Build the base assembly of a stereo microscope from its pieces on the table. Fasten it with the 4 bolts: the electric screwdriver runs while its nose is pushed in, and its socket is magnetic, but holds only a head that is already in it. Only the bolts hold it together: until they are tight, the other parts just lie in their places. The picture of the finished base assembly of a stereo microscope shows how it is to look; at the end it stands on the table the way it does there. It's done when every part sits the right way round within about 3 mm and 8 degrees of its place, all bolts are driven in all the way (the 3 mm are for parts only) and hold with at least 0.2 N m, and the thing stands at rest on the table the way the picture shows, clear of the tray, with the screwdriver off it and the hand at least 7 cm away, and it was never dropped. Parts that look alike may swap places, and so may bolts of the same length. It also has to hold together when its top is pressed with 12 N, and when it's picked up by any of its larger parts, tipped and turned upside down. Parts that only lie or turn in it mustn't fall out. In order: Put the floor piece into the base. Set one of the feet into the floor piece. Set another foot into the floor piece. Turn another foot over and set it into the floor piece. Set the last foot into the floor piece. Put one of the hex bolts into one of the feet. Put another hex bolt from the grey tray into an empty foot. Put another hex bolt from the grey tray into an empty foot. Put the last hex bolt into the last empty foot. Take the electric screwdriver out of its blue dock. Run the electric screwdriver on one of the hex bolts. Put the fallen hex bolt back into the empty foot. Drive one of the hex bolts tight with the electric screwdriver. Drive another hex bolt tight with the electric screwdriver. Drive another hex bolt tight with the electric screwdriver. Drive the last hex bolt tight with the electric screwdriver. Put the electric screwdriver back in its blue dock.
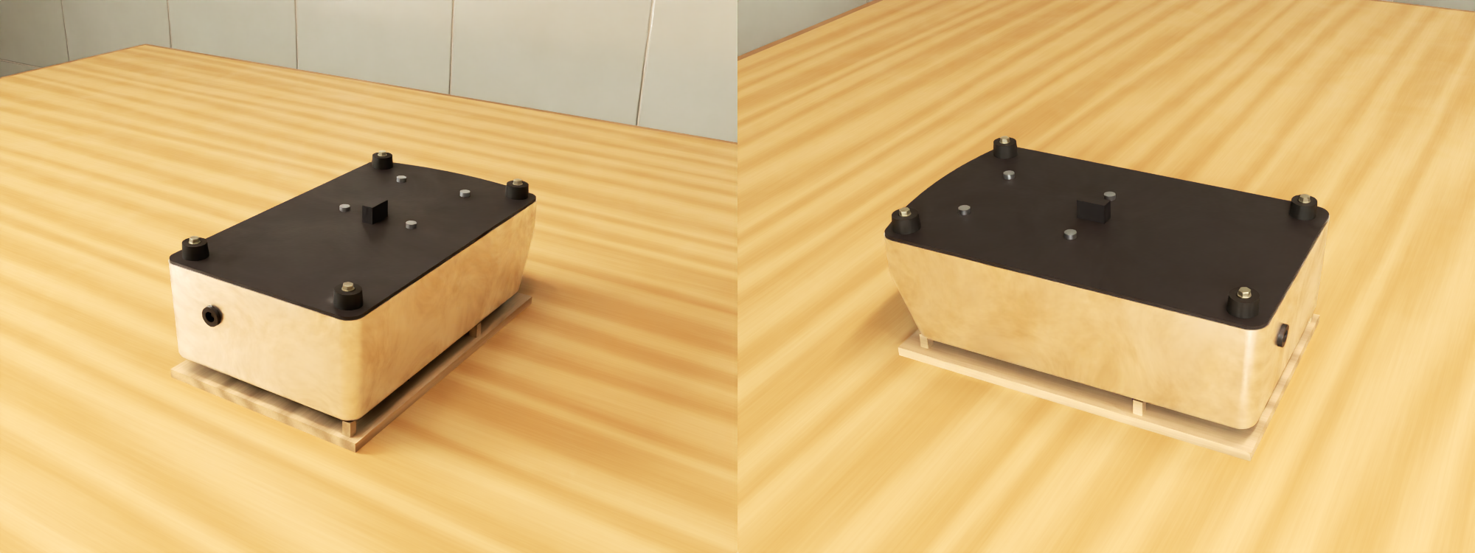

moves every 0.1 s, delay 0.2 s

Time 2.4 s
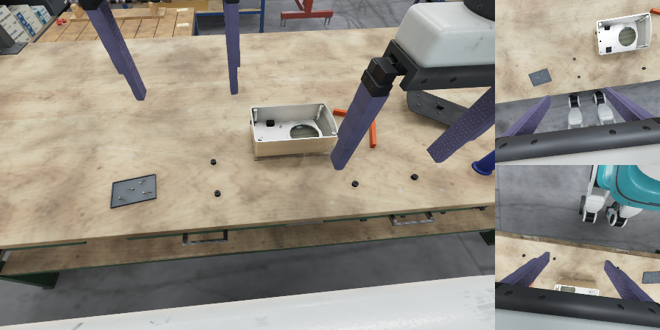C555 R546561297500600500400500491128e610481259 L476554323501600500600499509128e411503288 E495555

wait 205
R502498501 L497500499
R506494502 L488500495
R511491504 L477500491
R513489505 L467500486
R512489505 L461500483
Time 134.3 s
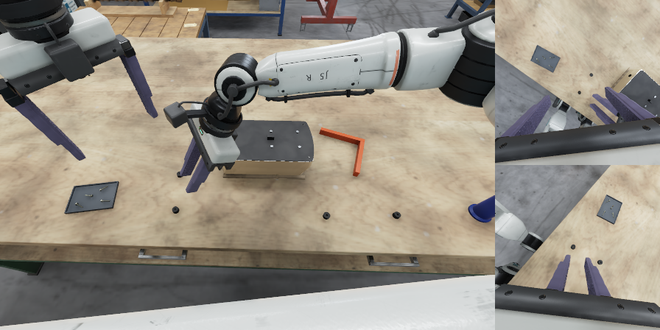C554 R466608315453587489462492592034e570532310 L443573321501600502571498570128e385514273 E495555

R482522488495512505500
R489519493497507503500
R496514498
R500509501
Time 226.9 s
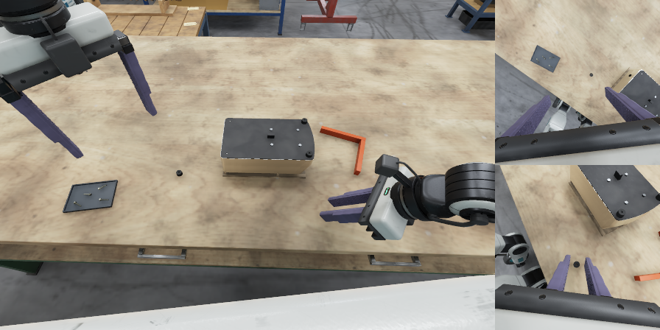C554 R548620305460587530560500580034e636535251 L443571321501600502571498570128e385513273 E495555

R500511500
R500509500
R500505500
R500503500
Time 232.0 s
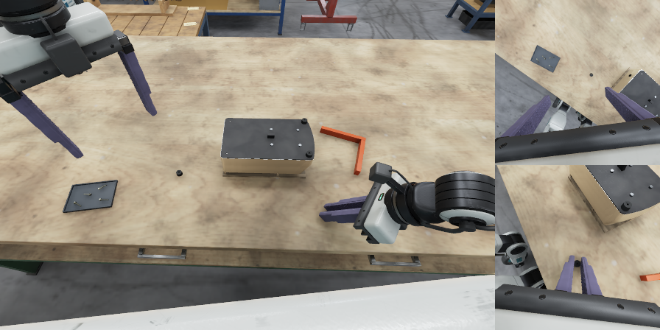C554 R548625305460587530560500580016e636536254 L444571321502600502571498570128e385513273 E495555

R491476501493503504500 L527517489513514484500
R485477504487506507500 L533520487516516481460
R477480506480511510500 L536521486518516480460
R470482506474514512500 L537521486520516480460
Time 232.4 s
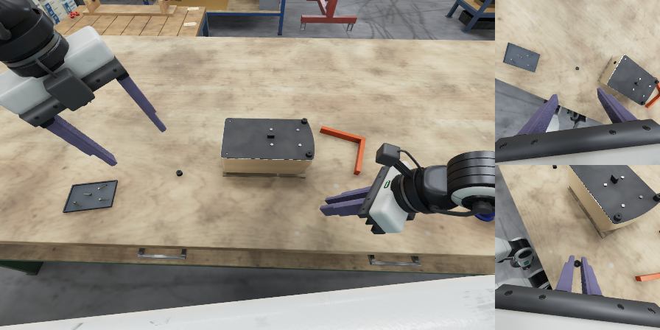C554 R545616306458587526563508577016e636535252 L453577317522596515579473555083e378519267 E495555

R466485506471515512500 L537520486521516480500
R465487506470515510500 L536519485523515481500
R466487506469514509500e477497539 L535518485525514483500
R469487506471513508500 L533516485524512484500e495520479
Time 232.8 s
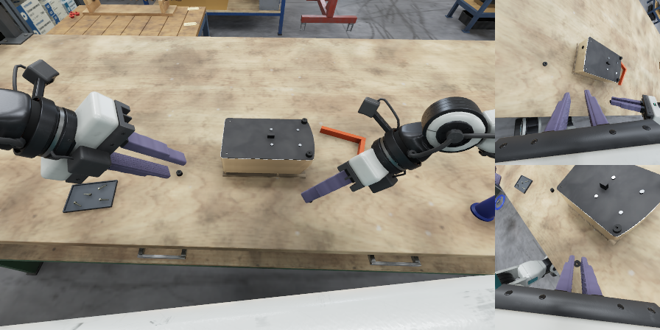C554 R533609309446584501573546552016e631533266 L469587311554578533576438522034e369531253 E495555

R474489506476511505500e481503526 L527512488520508487500
R479492504480508503500 L522510489516506490500e500521491
R481492503482507503500e485508517 L519510490515505491500
R483492503484506503500 L518507491513505492500
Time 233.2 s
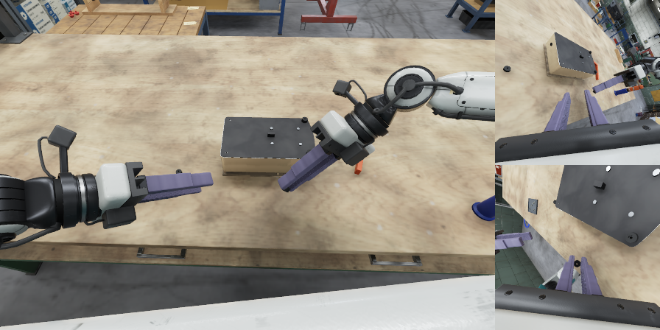C555 R523605314437575478573566516016e625533286 L484594307573551546562422489034e370542243 E495555

R485495502485505502500 L514508494510504494500e506532487
R487493503487504501500 L512504497510503495500
R487496502487504501500 L511507497510501496500
R487496502487504501500 L511507497509501496500
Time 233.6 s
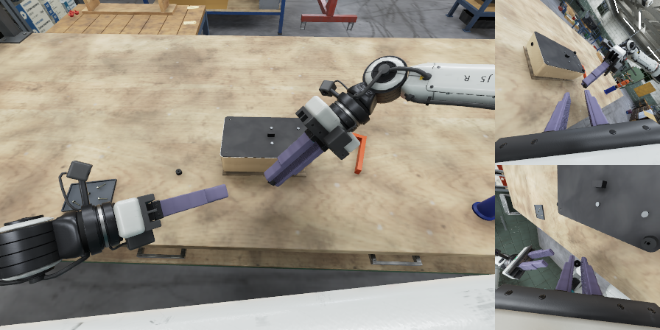C555 R516601316432565466571570493016e618535292 L492596304581534548552420470034e372555239 E495555

R484493502485505501500 L513505501508501496500
R480492501480505500500 L518503507508501496500
R481494499483504500500 L516501510505500497500
R488498496492502500500 L510500509502500498500
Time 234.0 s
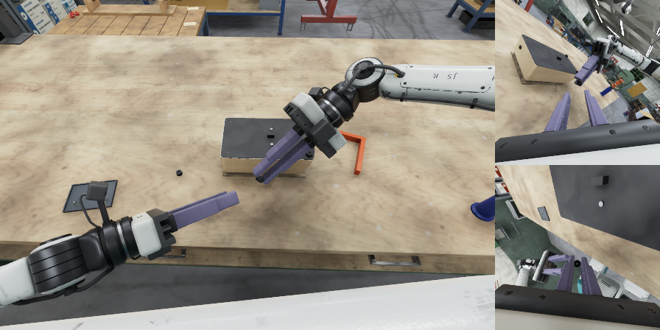C555 R509600316429556457569566472016e612538298 L497600304583522551546422458034e377570232 E495555

R494499495497501500500 L505499506
R497500497 L502499503e503503501
hold
L500501500
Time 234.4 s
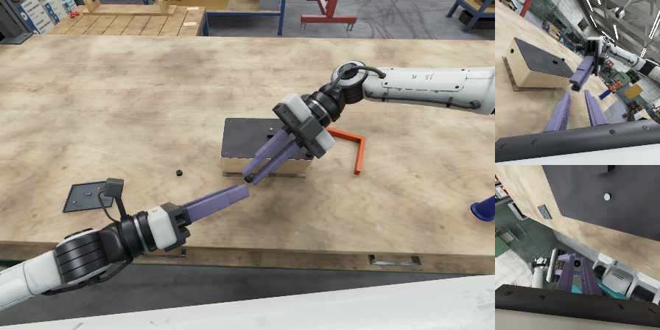C555 R504598315428550452569562462016e607540301 L501599308584518551544422455034e381577235 E495555

R500500500
hold
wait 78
L502499502500500501495
L506499506499501501500
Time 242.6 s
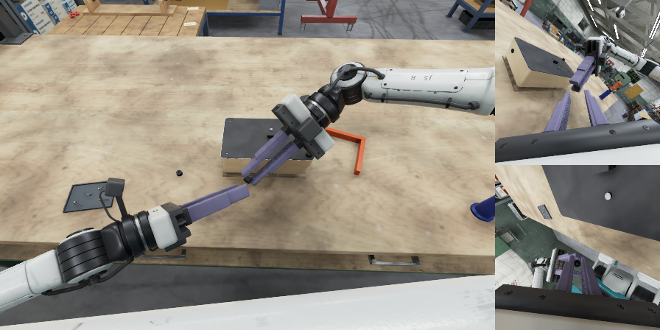C554 R501597313427550453568562461016e604539297 L499598306585518550543422455034e378576234 E495555

L509499508499502501500e504502515
L507499507
L504499505
L502500503e503503502
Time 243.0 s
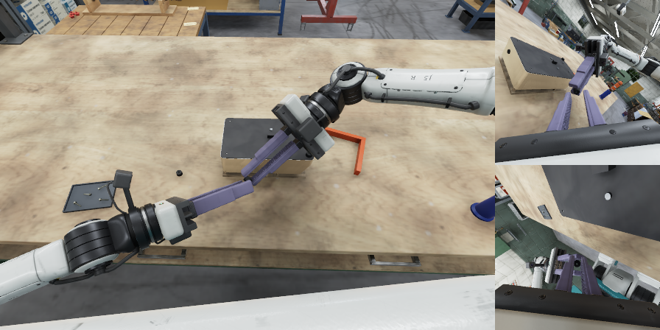C554 R501597313427550453568562461016e604539297 L501598308585520548544422455029e379577238 E495555

L501500502
hold
L500500500500500500503
L500500500500500500495
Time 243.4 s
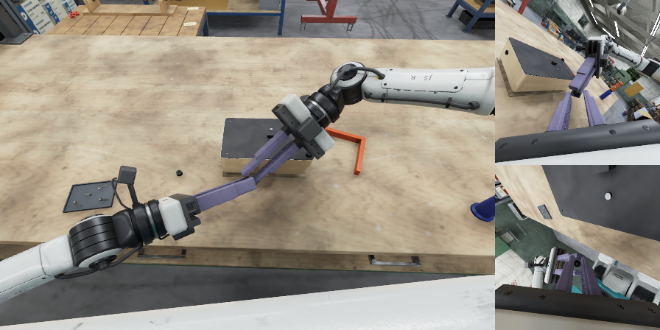C554 R501597313427550453568562461016e604539297 L502598310585520548544422455029e380578240 E495555

hold
L500500500500500500495
hold
hold
L500500500500500500495
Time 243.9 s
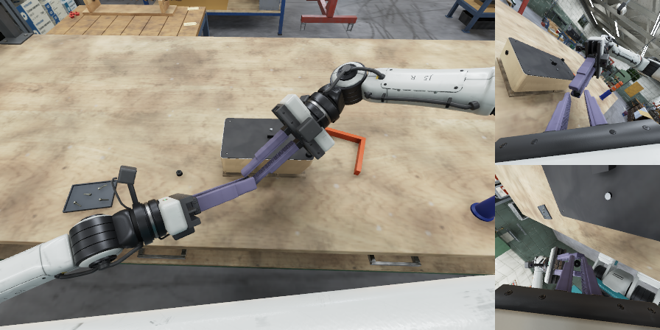C554 R501597313427550453568562461016e604539297 L502598310585520548544422455031e380578240 E495555

hold
L500500500500500500495
hold
L500500500500500500495
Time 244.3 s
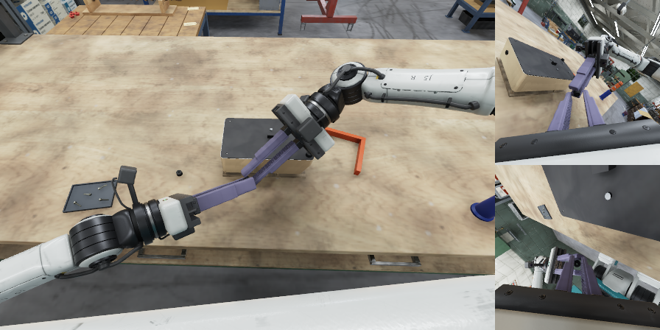C554 R501597313427550453568562461016e604539297 L502598310585520548544422455027e380578240 E495555

hold
L500500500500500500495
L500500500500500500495
L500500500500500500495
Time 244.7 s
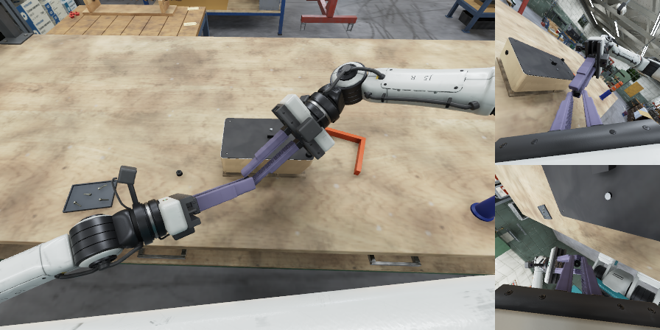C554 R501597313427550453568562461016e604539297 L502598310585520548544422455018e380578240 E495555

hold
hold
hold
hold
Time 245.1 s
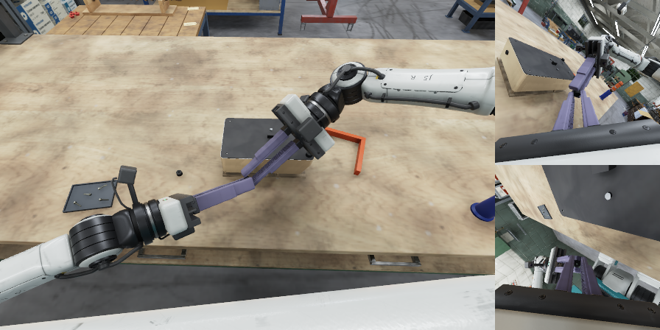C554 R501597313427550453568562461016e604539297 L502598310585520548544422455015e380578240 E495555

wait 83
R500500500500500500515
hold
hold
hold
hold
hold
hold
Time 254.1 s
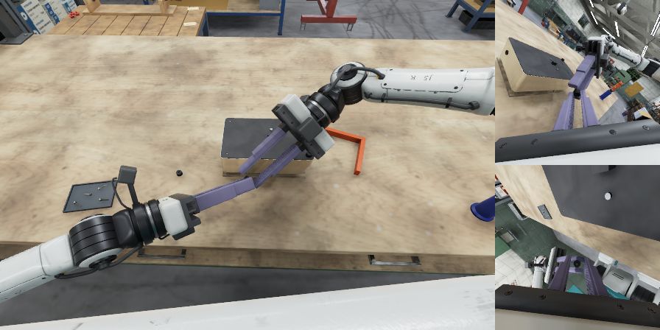C554 R501597313427550453568562461031e604539297 L502598310585520548544422455015e380578240 E495555

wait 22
R504499505 L496501498497500501500e496495499
R510498511 L490502494492501502500e490486501
R517498511 L488502499483501505500
R523498507 L490503509475500508500
R529499500 L493502516469499510500
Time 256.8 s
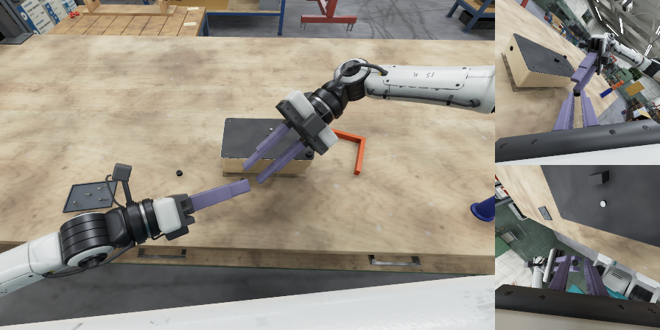C554 R504597316427550453568562461031e604539297 L499598308585526546546420462015e378575240 E495555

R535500489 L494502520466498511500
R540500481 L494500522465497512500
R542500478 L494499522466496513500
R543500478 L494498522466494515500
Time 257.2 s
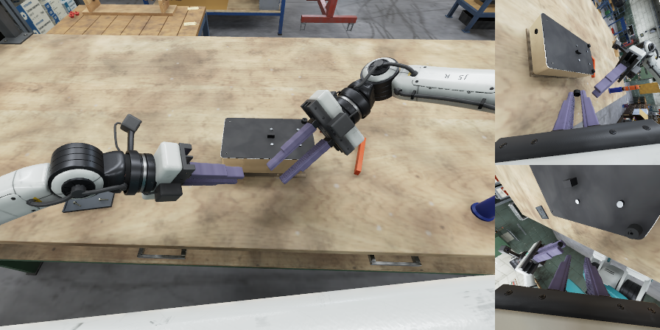C555 R521598316428550452569562462031e615540295 L499601318577557529558419503015e382566257 E495555

R543501477 L493498522467493517500
R542501478 L492498521468492518500
R539501479 L492498520470491518500
R535500481 L492499520473492518500
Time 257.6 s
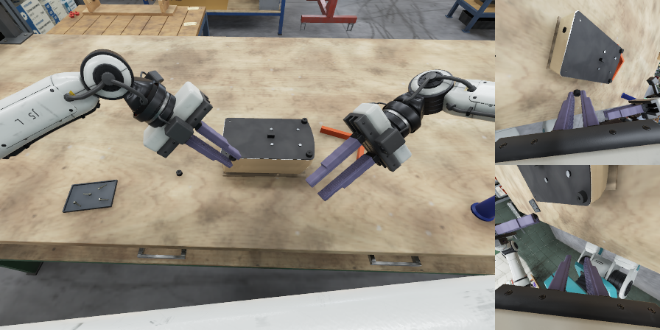C555 R540598306428550453568562462031e628539281 L496599328560580499572447545015e396558279 E495555

R530500484 L492503519477493517500
R526500486 L493506516481493516500
R520500489 L495509510488495511500
R514500492 L498510504496498505500
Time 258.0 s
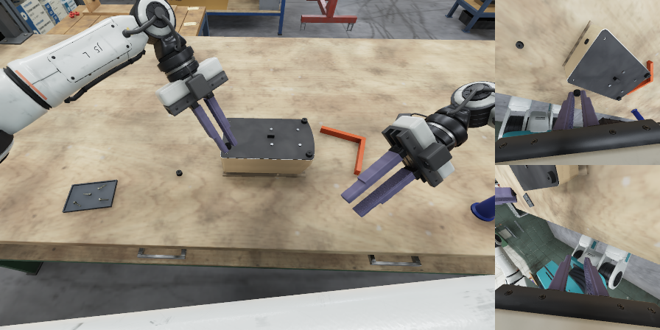C555 R554598299428550453568562462031e635538269 L493599336541586470574489567015e418548296 E495555

R507500495 L498509501
L499505501
L499503501
hold
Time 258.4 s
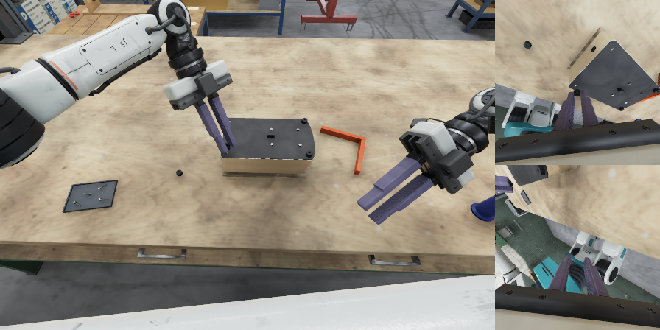C555 R560598296428550452568562462031e638537263 L492602337536586465572499569015e428547299 E495555

hold
hold
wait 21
L500503500
L499505500
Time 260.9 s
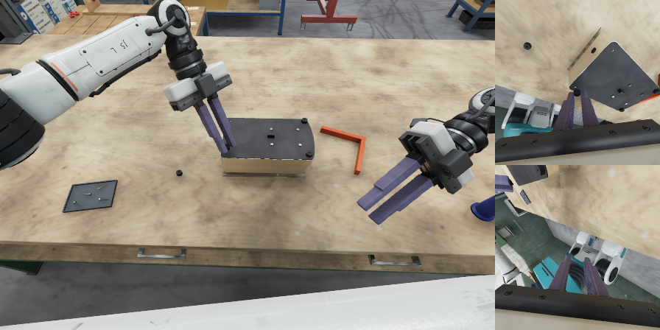C555 R560598296428550452569562462031e638537263 L492603337536586465572499569015e428547299 E495555

L499505499
L499505499
L499505500
L499504501
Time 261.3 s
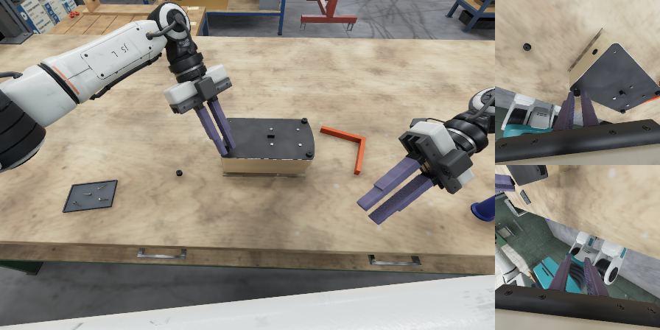C555 R560598296428550452569562462031e638537263 L492605337536586465572499569015e427548298 E495555

L500503500
hold
L500501500
L500502500
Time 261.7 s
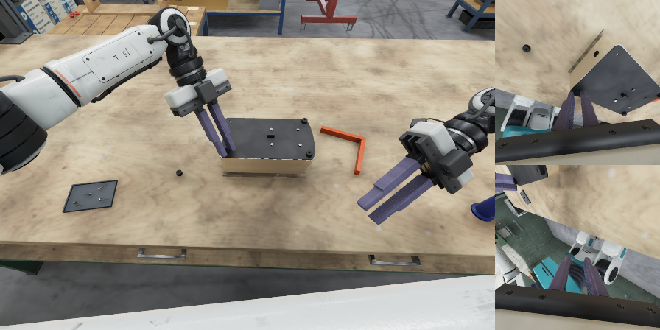C555 R560598296428550452569562462031e638537263 L492606337536586465572499569015e427549298 E495555

L500503500
L500500500
hold
hold
hold
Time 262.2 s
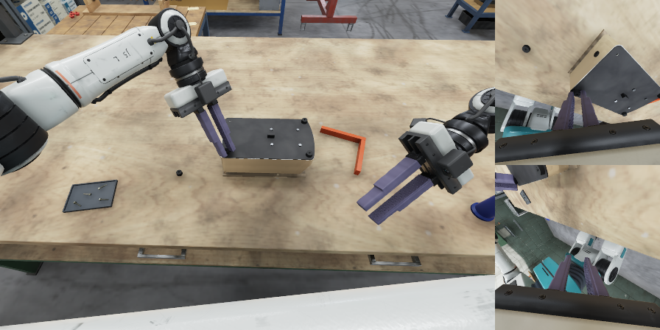C555 R560598296428550452569562462031e638538264 L492607337536586465572499570015e427549298 E495555

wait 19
L500500500500500500515
L500500500500500500512
hold
hold
hold
hold
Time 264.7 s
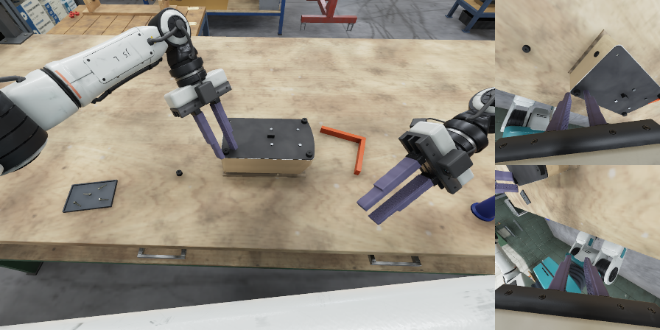C555 R560598296428550452569562462031e638537263 L492607337536586465572499569030e427549298 E495555

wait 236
L500495500
L499487500
L492486500501496502507
L481492499502491505500
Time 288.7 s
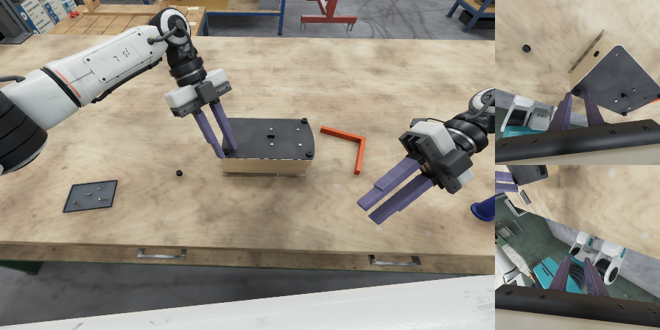C555 R560598296428550452569562462031e638537263 L492606337536586465572499569027e427549298 E495555

L470503499503487507500
L463514499504484508500
L460521498504483508500
L459522498504482508500
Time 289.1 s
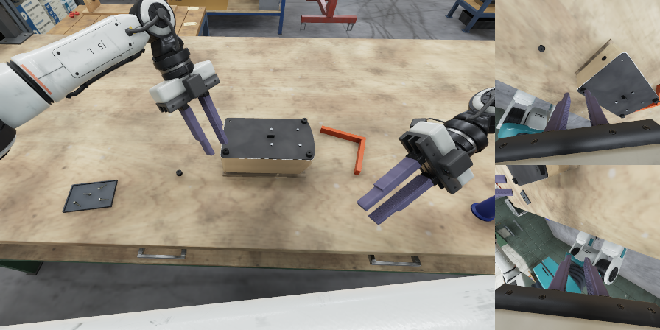C555 R560598296428550452569562462031e638538264 L484603337534590472563501578034e418547296 E495555

L462521499505483507500
L468521499504485505500
L476520500503489504500
L483520500502493503500
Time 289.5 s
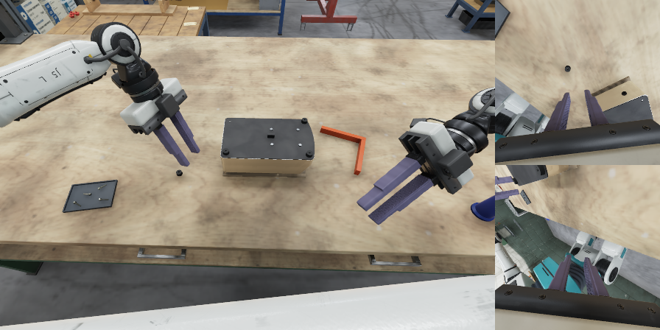C555 R560598296428550452569562462031e638537263 L467612336528595487540501592034e401549287 E495555

L490517500501496501500
L496512500501498500500
L499507501
L500504500
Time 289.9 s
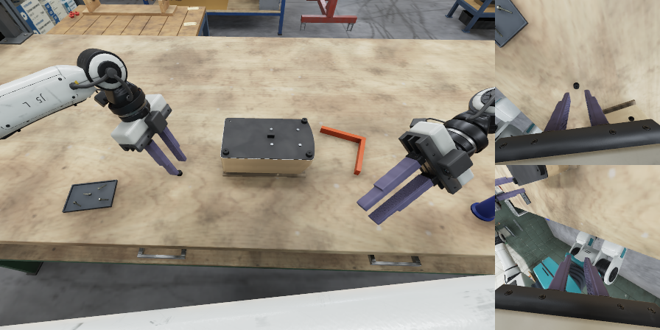C555 R560598296428550452569562462031e638537263 L459621336526596493528499596034e396551282 E495555

hold
hold
hold
hold
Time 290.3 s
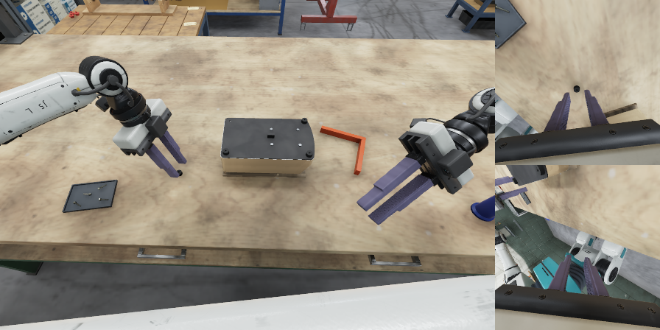C555 R560598296428550452569562462031e638537263 L459623336526596494527499596034e396552281 E495555

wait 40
L500501501500500500495
L500506500
L500511500
L499512500
L499509499
L500505499
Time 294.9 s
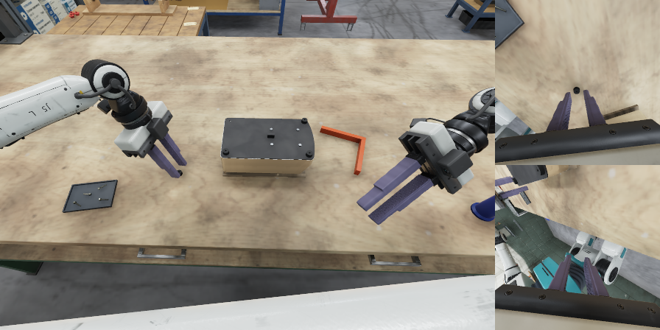C555 R560598296428550452569562462031e638537264 L459625336526596494527499596029e396553281 E495555

L500502500
L500501500500500500503
L499501500500500500495
hold
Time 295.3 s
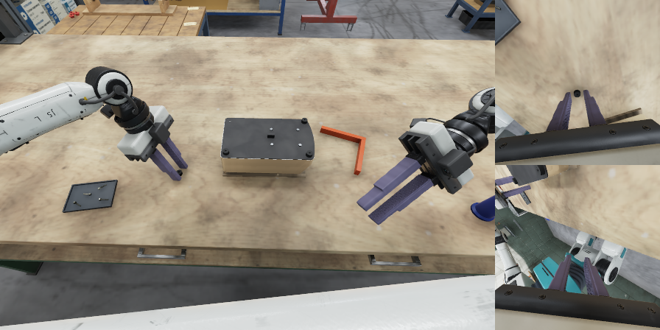C555 R560598296428550452569562462031e638538264 L458628336526596494527499596029e396554281 E495555

hold
hold
L500500500500500500495
hold
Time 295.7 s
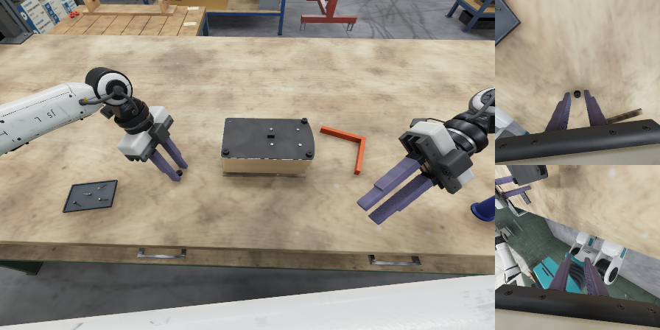C555 R560598296428550452569562462031e638537264 L458628336526596494527499596032e396554281 E495555

hold
L500500500500500500495
hold
hold
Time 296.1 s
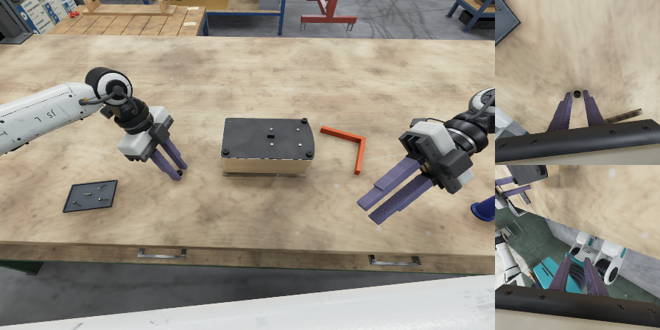C555 R560598296428550452569562462031e638537263 L458628336526596494527499596027e396554281 E495555

L500500500500500500495
L500500500500500500495
hold
L500499500500500500495
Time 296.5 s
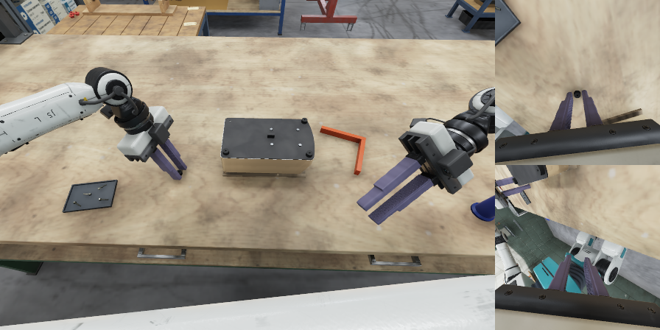C555 R560598296428550452569562462031e638537263 L458628336526596494527499596019e396555281 E495555

hold
L500500500500500501495
hold
hold
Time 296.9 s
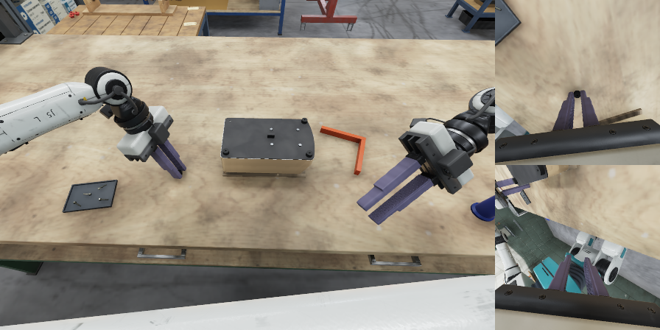C555 R560598296428550452569562462031e638537264 L458628336526596494527499596015e396554281 E495555

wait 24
L501498500
L501489501
L501480502500499500500
L504476505499496500500
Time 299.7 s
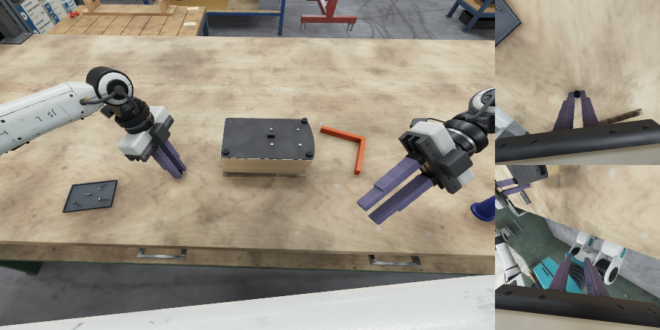C555 R560598296428550452569562462031e638537263 L458628336525597494527499596015e396554281 E495555

L511475509499491500500
L519476517500484502500
L526478523500478502500
L530480528500474502500
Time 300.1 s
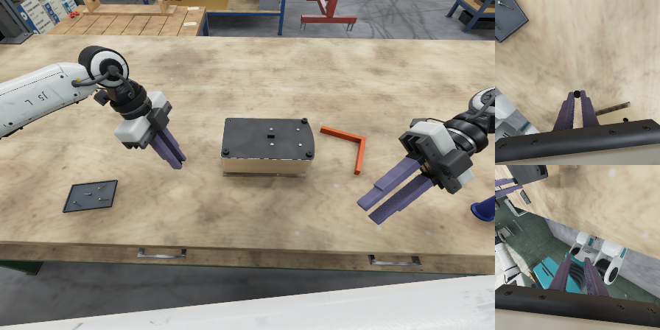C555 R560598296428550452569562462031e638538264 L461618338526597495520500598015e397550283 E495555

L533480531501471502500
L534481532502469501500
L534482532502470499500
L532484530502472498500
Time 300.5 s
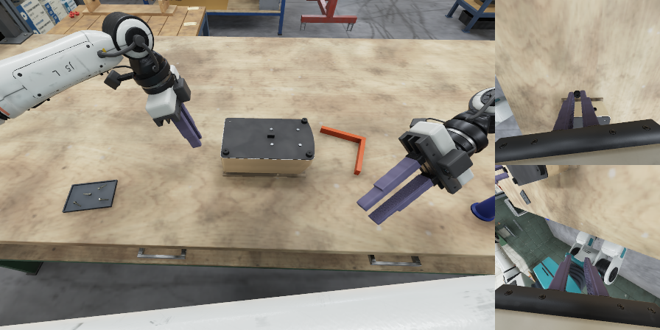C555 R560598296428550452569562462031e638537264 L473608350523597503482501598015e409546292 E495555

L529487527502474498500
L524493522502478498500
L518501516501484499500
L510506509501491499500
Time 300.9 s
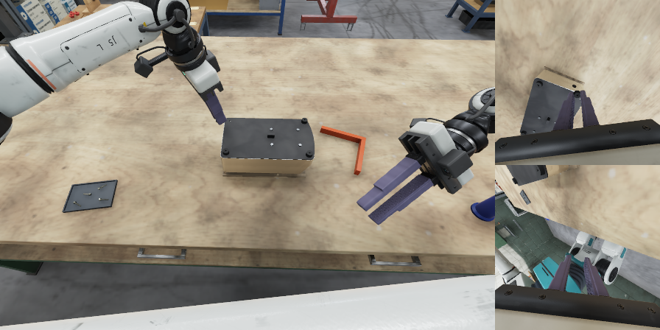C555 R560598296428550452569562462031e638537263 L488602363520597514443500582015e423542298 E495555

L503507503
L500505500
L500503500
hold
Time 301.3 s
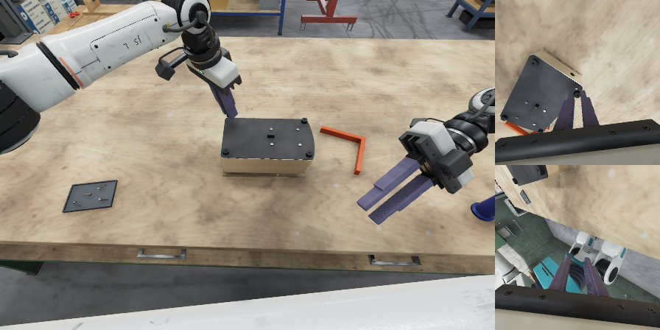C555 R560598296428550452569562462031e637537263 L492603368519596518430500572015e429542300 E495555

hold
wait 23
L500501500
L500503499
L500504499
